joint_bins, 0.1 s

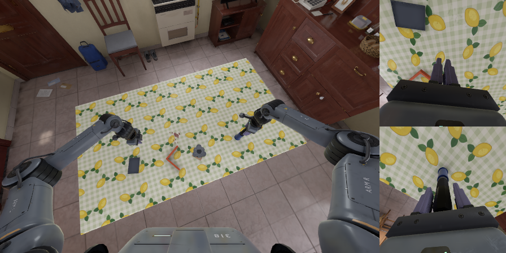R joints 70 45 -106 69 -57 -3 -134, 503 -383 178, 0 0 -100, 93 -36 0, 50. L joints 43 50 -68 86 -70 -27 25, 428 330 172, -1 0 -100, 100 0 -1, 9. Torso joints 716. Base. Head 0 69. Camera 216 0 983, 36 0 -93, 0 -100 0

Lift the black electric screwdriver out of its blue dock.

128 128 128 128 128 128 128 37 128 128 128 128 128 128 128 26 128 128 128 128 128 128
